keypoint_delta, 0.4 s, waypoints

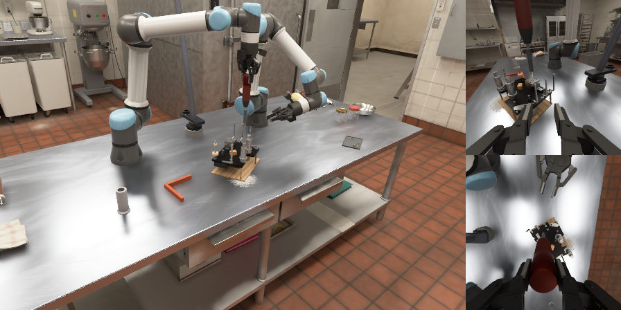R 80 365 1449, -1 100 0, 63 0 -78, 37. L 222 585 1539, -90 26 -33, -33 6 94, 34. Camera 775, 2 46 89, 100 -4 0

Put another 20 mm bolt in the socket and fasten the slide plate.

R455524452522501469476500526 L610497522529569541504557537
